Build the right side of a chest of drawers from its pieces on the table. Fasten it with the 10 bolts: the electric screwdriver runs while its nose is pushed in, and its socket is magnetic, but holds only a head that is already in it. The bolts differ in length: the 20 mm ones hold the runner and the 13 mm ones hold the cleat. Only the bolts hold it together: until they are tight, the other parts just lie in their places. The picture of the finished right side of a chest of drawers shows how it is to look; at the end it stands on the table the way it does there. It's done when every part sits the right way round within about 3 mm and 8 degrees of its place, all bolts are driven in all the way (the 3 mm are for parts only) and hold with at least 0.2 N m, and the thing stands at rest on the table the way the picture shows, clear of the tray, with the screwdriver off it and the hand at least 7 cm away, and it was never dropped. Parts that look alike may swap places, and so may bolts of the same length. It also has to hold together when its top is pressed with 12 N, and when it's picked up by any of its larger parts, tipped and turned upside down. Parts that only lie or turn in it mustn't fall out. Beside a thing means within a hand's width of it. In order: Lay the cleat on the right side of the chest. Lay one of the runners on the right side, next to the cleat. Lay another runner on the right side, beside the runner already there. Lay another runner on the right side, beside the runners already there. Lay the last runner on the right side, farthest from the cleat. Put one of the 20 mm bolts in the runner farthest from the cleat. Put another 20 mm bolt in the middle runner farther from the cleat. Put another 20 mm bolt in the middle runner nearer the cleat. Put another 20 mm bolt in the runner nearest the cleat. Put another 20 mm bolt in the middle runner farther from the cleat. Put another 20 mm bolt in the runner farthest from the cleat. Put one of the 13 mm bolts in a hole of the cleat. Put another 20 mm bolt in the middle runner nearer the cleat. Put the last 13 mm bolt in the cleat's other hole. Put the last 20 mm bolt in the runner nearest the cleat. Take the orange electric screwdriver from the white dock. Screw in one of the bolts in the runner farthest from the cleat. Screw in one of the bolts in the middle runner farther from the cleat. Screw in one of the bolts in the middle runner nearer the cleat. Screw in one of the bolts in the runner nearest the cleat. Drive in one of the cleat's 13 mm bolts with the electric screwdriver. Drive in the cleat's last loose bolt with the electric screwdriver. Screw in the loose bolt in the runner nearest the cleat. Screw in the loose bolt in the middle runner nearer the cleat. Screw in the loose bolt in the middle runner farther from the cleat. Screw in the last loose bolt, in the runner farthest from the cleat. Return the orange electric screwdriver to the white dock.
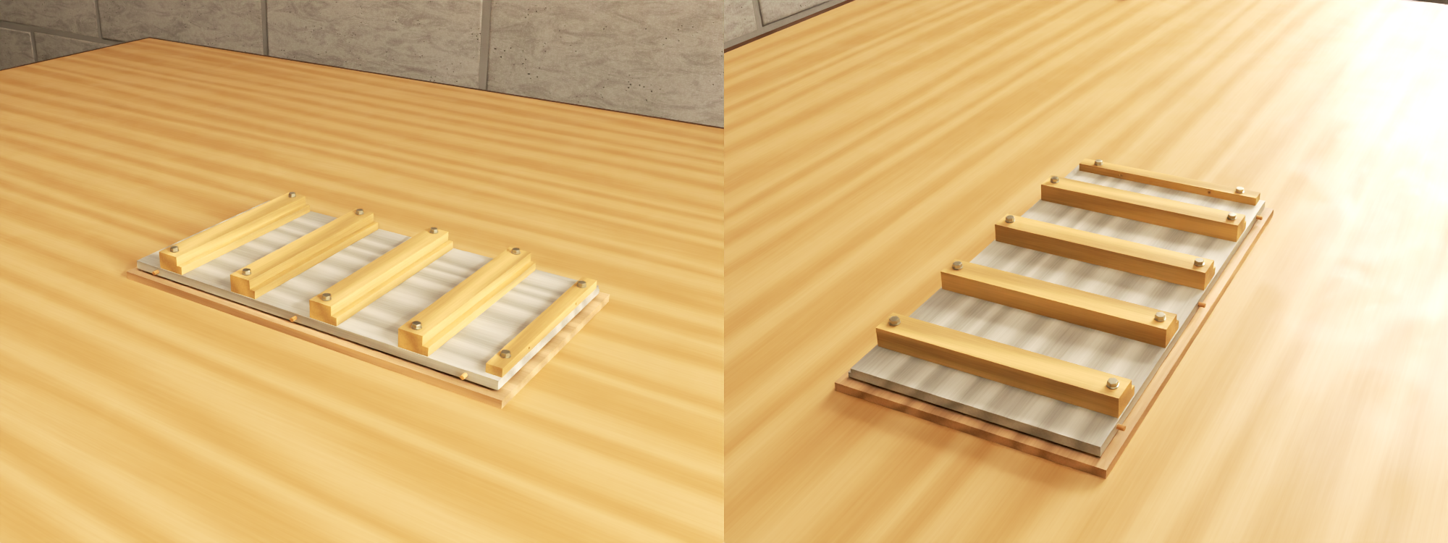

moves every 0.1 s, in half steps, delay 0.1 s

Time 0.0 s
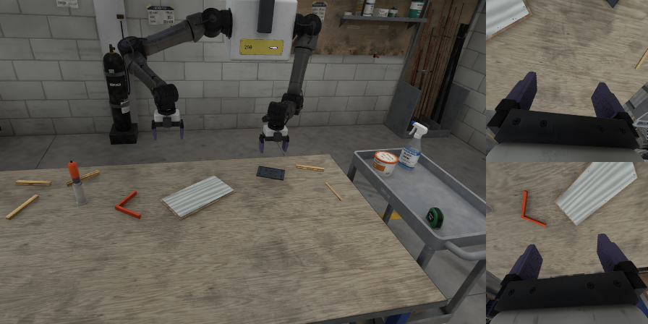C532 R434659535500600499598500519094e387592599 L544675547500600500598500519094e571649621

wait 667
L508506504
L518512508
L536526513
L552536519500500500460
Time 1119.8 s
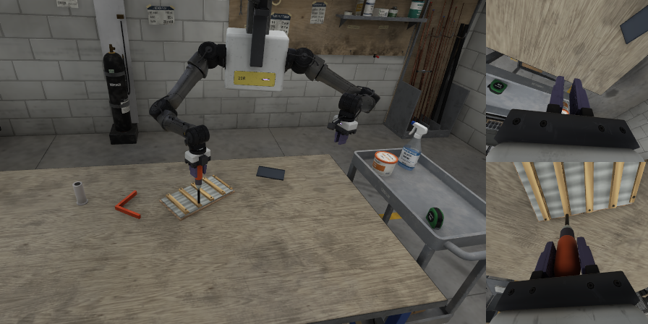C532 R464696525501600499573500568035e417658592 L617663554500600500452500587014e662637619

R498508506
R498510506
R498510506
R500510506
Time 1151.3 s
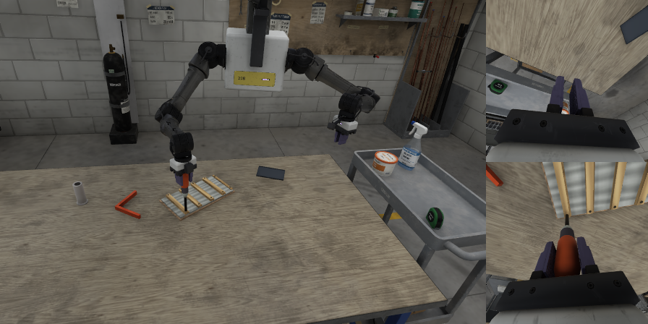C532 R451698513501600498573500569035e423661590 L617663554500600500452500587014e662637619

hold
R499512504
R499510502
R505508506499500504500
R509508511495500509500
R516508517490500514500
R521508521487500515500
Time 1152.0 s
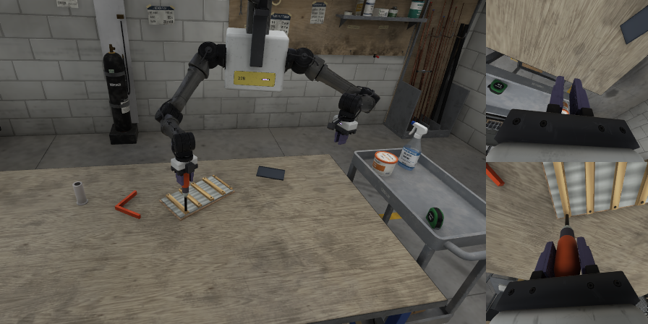C532 R453698514497600496573505569035e423662591 L617663554500600500452500587014e662637619

R522510523485500516500
R522512523485500516500
R521512523485500516500
R521514523485500516500
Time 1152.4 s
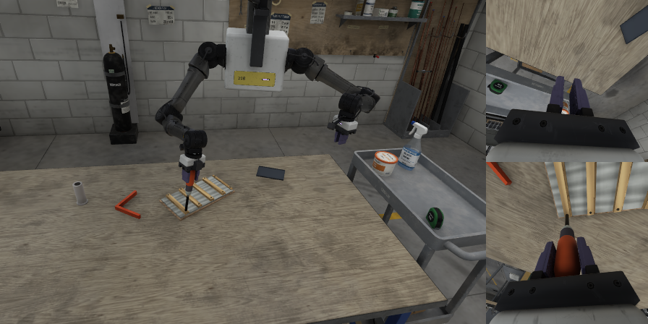C532 R458698519484598485571522567035e422665595 L617663554500600500452500587014e662637619

R519510522485500515500
R515504519488500511500
R511494513491500508500
R507482506
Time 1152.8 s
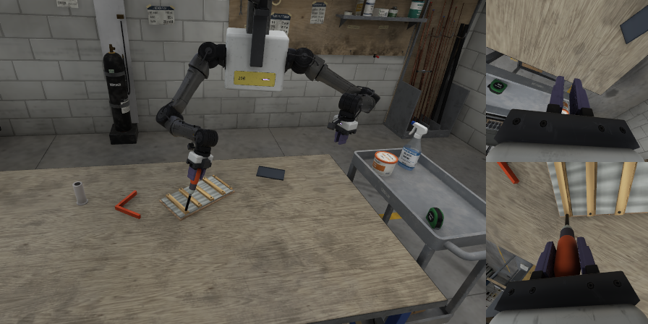C532 R462699523475593475568536564035e422668597 L617663554500600500452500587014e662637619

R503464503499502504500
R502450499
R501448498
R498458499
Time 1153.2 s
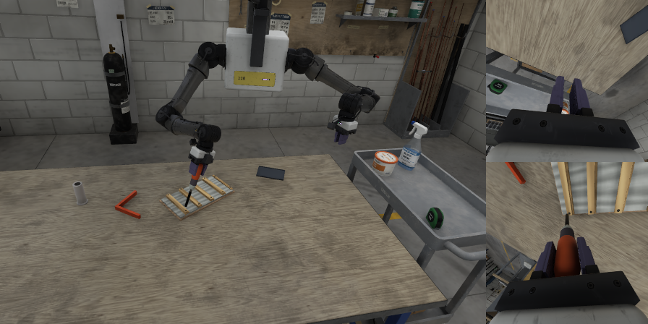C532 R463691523473593474568538563035e422665595 L617663554500600500452500587014e662637619

R498470499
R500486500
hold
hold
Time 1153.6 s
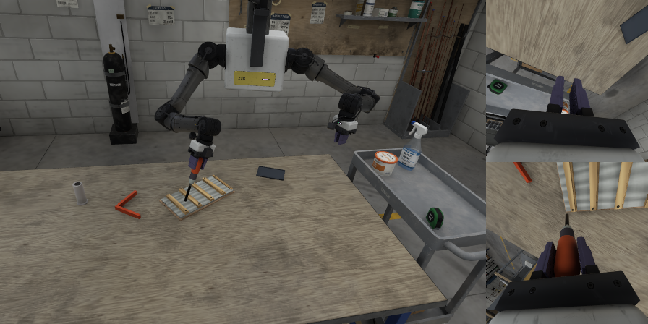C532 R462687523473593474568538563035e422664594 L617663554500600500452500587014e662637619

hold
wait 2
B507501500
B519503500
B533506500
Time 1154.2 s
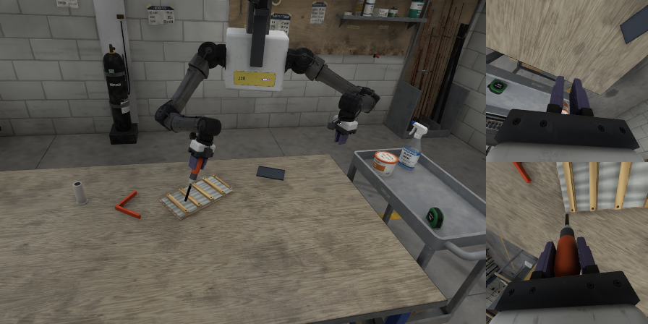C532 R463687523473593474568537563035e422664591 L617664553500600501452499587014e662637616

R503494490498500499500 B545508500
B554509500
B559510500
B561511499
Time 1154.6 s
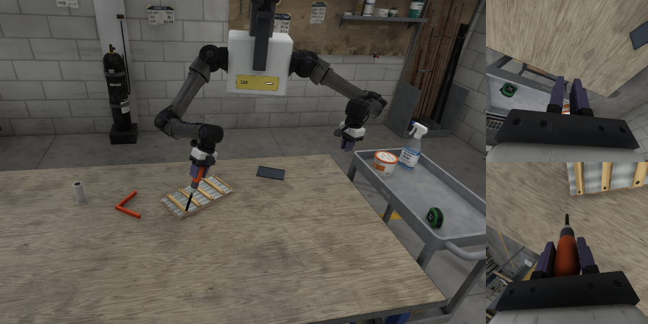C532 R467687502473593474568538563035e426664569 L621663533500600500452500587014e666637595

R501498498 B559511499
B553509500
B544507500
B532506500
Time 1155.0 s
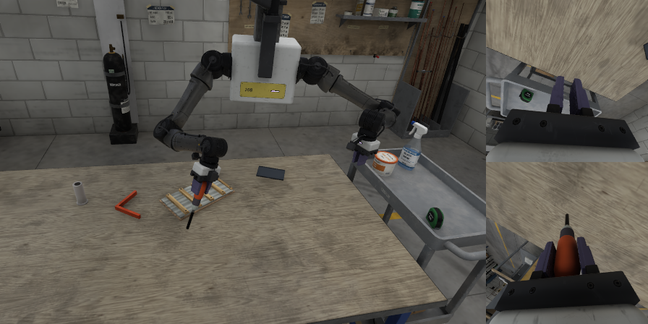C532 R471687478473593474568538563035e431664547 L626663508500600500452500588014e671637571

B518504500
hold
hold
hold
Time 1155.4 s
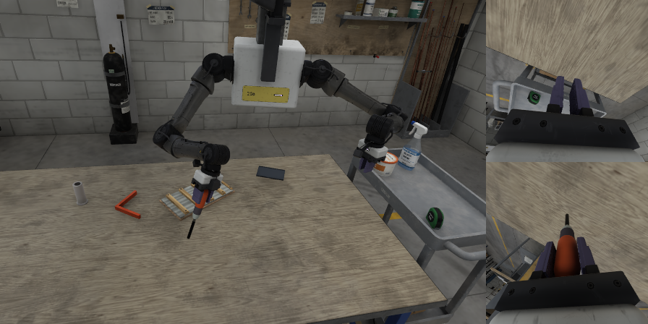C532 R473687471473593474568538563035e432664542 L628663501500600500452500588014e672637567

hold
hold
hold
hold
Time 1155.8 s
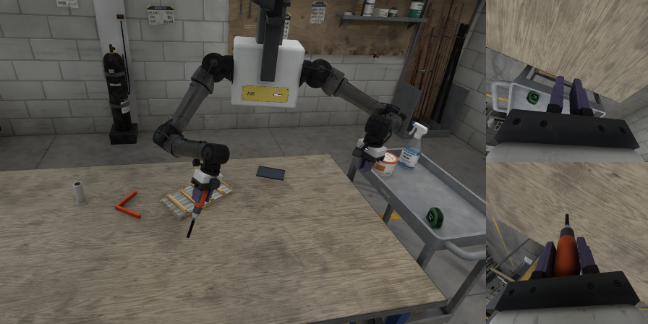C532 R473687472473593474568538563035e432664542 L627663502500600500452500588014e672637567

hold
hold
hold
hold
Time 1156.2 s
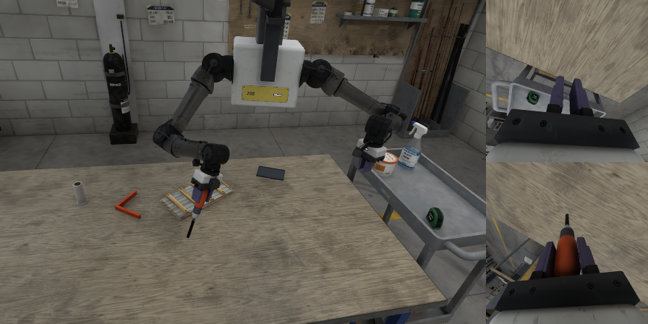C532 R473687472473593474568538563035e432664542 L627663502500600500452500588014e672637567

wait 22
R498492501
R493482502500502500500
R471476508499510498500
R445478517500518494500
R421484527500524494500
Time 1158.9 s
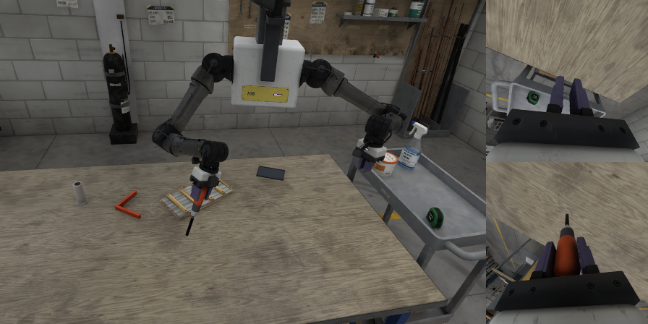C532 R469683473473593475571537560035e428663544 L628663502500600500452500588014e672637567

R410488530500528494500e435478539
R408490532500530492500e416454538
R406490531500530492500e419452541
R405490533500530492500
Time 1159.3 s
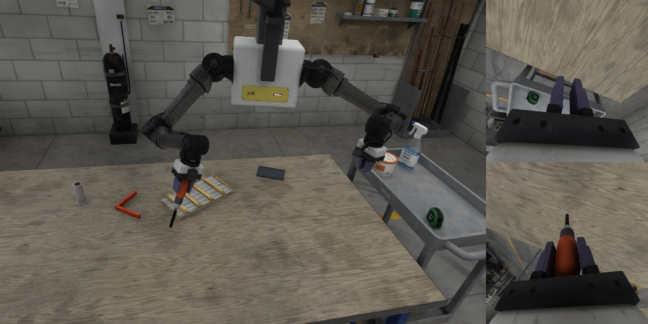C532 R450681480474595480584532544035e412656553 L627663502500600500452500588014e672637567

R408490536500530492500
R407490534500530492500
R403490533500530492500
R404492531500530492500
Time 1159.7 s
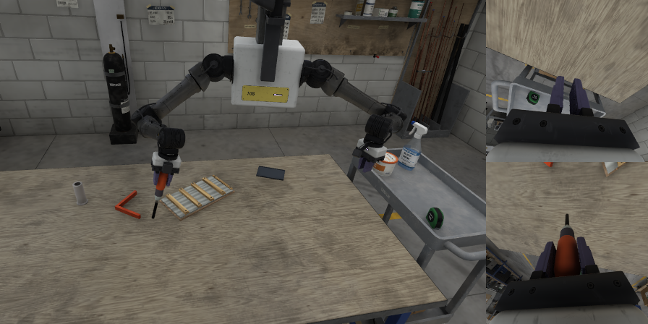C532 R430679487477596486594526524035e401651565 L627663502500600500452500588014e672637567

R406492531500530492500
R408492532500530492500
R405490533500530492500
R405490533500530492500
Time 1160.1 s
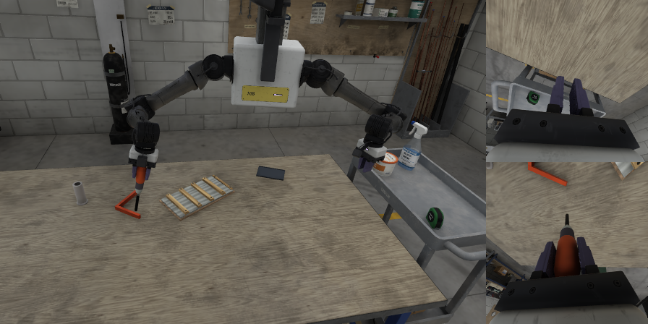C532 R410678494481598491598519503035e393644576 L627663502500600500452500588014e672637567

R406490531502530492500
R408490532502530492500
R408490532500530494500
R405492533500530494500
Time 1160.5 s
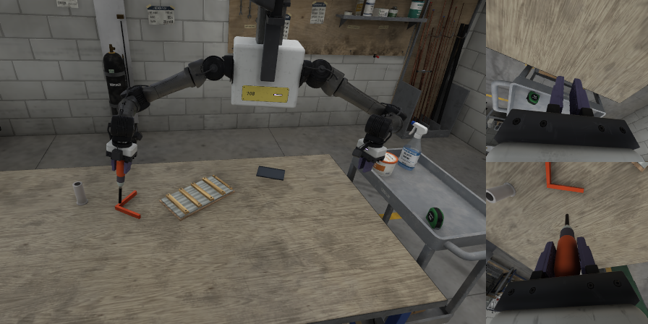C532 R390676501486599496597513481035e387636584 L627663502500600500452500588014e672637567

R405492533500530492500
R407492534500530492500
R410490532500530492500
R408490532500530492500
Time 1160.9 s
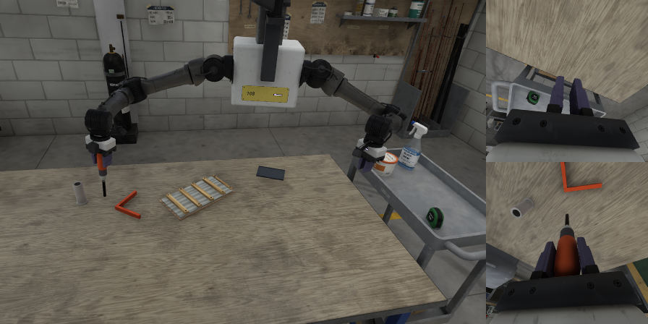C532 R370675508492600498591507460035e385630590 L627663502500600500452500588014e672637567

R406490529500530494500
R408492530500526494500
R414492531500524494500
R428496533501516496500
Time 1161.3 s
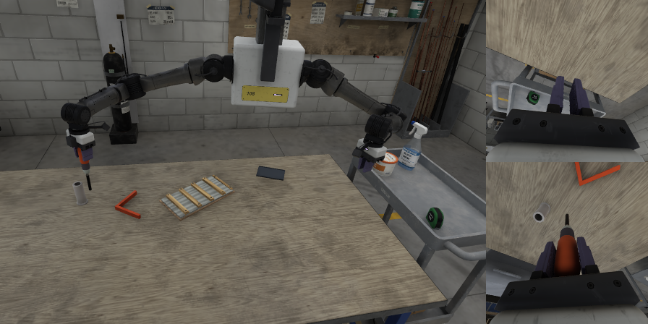C532 R351674515498600499581501442035e384628589 L627663502500600500452500588014e672637567

R443500533500508500500
R458502530
R471502523
R484500512
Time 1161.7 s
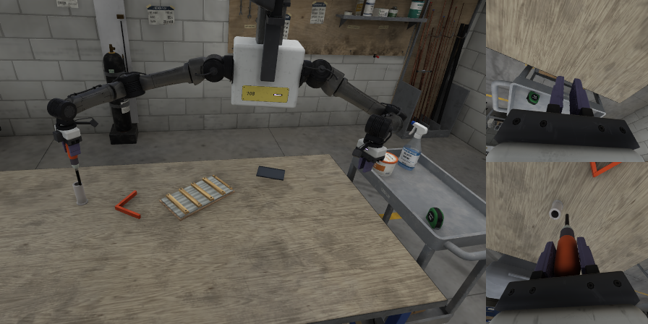C532 R339674521499600499578500437035e384626590 L627663502500600500452500588014e672637567

hold
hold
hold
hold
R500496500501500498500
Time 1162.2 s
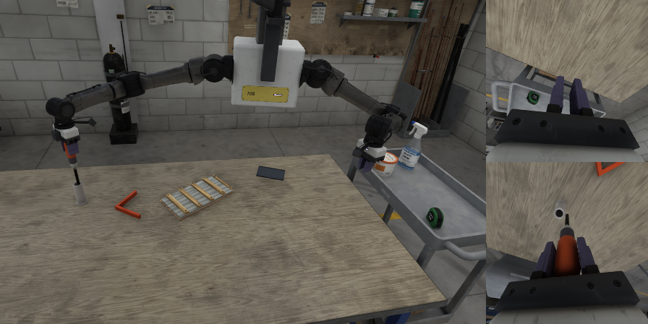C532 R338674522498600499578501437035e384626591 L627663502500600500452500588014e672637567

hold
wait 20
R498500501
R492500506
R486502513
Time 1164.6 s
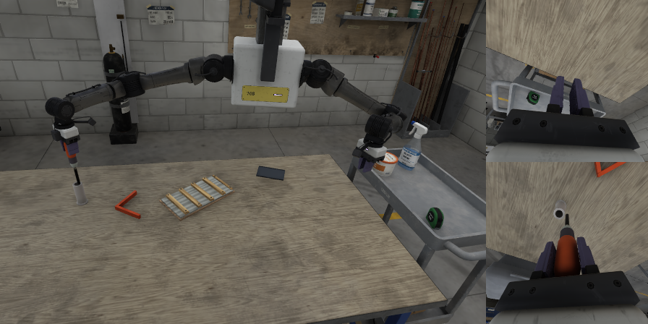C532 R338674523499600499578500437035e384626590 L627663502500600500452500588014e672637567

R480508519
R479520521
R485536515
R491550508
